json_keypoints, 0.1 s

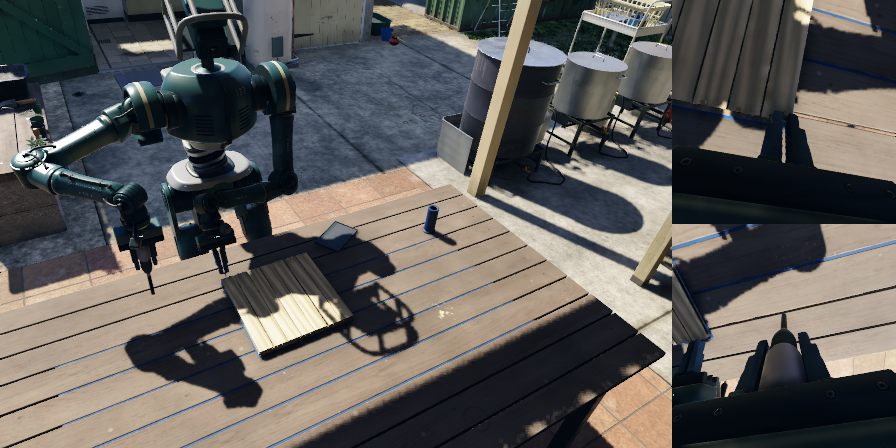R 379 -349 195, 1 0 -100, -6 -100 0, 34. L 360 -132 53, 52 -4 -85, -7 -100 0, 6. Base. Camera 1442 -494 1104, -64 46 -61, 54 84 6
{"right": {"points": [378.4, -348.3, 314.7, 381.0, -321.8, 194.6, 377.5, -375.7, 194.8]}, "left": {"points": [297.6, -127.4, 155.5, 359.6, -144.7, 53.4, 361.3, -118.9, 53.4]}, "base": [0.0, 0.0, 0.000]}

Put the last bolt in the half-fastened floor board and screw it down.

{"right": {"points": [378.3, -348.3, 315.5, 380.6, -326.7, 195.4, 377.7, -370.7, 195.6]}, "left": {"points": [297.4, -126.5, 153.9, 358.9, -141.8, 51.5, 360.2, -121.8, 51.3]}, "base": [0.0, 0.2, 0.000]}
